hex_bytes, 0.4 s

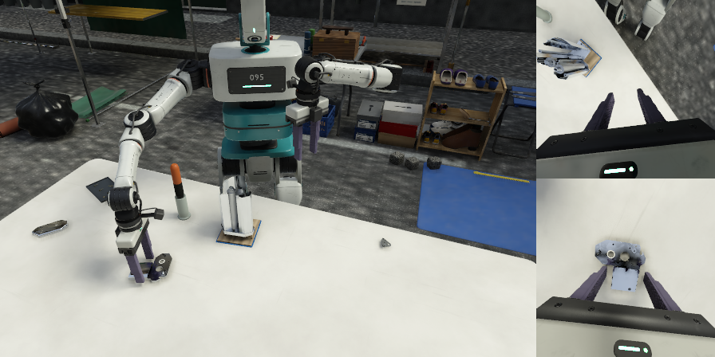R -397 862 760, 3 100 -4, -2 -4 -100, 86. L 105 591 973, 1 100 0, 78 0 62, 54. Base. Camera 887, -1 58 82, 100 2 0

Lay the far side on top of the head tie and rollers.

80480687280080080054A800800800800800800947800800800
